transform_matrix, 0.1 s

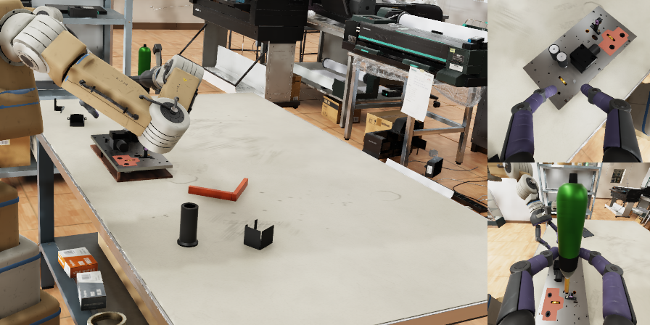R 467 -122 1026, 40 88 -26, 91 -42 0, 27, tips 0 -22 145, 0 22 146. L 488 89 887, 22 -51 -83, -92 -40 0, 38, tips 0 28 146, 0 -27 147. Base. Camera -827 -1481 1457, 75 58 -33, 63 -77 8
right matrix: 0.110 0.908 0.403 0.467 0.236 -0.418 0.877 -0.122 0.966 -0.002 -0.260 1.026; gripper: 0.027; thumb: 0.000 -0.022 0.145; index: 0.000 0.022 0.146
left matrix: 0.333 -0.917 0.220 0.488 -0.762 -0.399 -0.510 0.089 0.555 0.002 -0.832 0.887; gripper: 0.038; thumb: 0.000 0.028 0.146; index: 0.000 -0.027 0.147
base: 0.000 0.000 0.000

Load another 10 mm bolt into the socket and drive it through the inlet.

right matrix: 0.110 0.908 0.403 0.466 0.235 -0.418 0.877 -0.123 0.966 -0.001 -0.259 1.027; gripper: 0.012; thumb: 0.000 0.006 0.132; index: 0.000 -0.018 0.125
left matrix: 0.333 -0.917 0.219 0.488 -0.762 -0.399 -0.510 0.089 0.555 0.002 -0.832 0.887; gripper: 0.046; thumb: 0.000 0.036 0.149; index: 0.000 -0.035 0.149
